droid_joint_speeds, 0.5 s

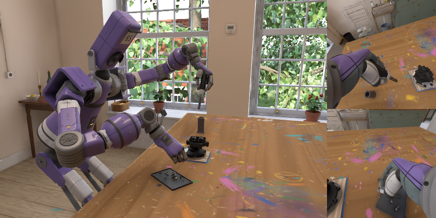R joints 81 51 -53 122 38 -80 100, 542 -137 823, 13 48 -87, 86 -49 -14, 0, tips 18 40 105, 19 54 107, 7 45 63, -10 43 56. L joints 133 65 -69 100 87 -90 53, 539 283 1052, -9 -29 -95, -97 -20 16, 22, tips 15 -27 124, 24 -64 125, 7 -63 126, -10 -43 56. Torso joints 309. Base. Camera 816 -1068 1256, -34 91 -22, 94 34 -1

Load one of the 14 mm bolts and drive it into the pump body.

[-0.23, -0.06, 0.16, 0.06, -0.11, 0.58, 0.17, 1.00, 0.000, 0.000, 0.000, 0.000, 0.000, 0.000, 0.000, 0.000, 0.000, 0.000, 0.000, 0.000, -0.21, -0.24, 0.07, -0.11, 0.30, 0.48, -0.03, 0.93, 0.000, 0.000, 0.000, 0.000, 0.000, 0.000, 0.000, 0.000, 0.000, 0.000, 0.000, 0.000, 0.004, 0.000, 0.000, 0.000]
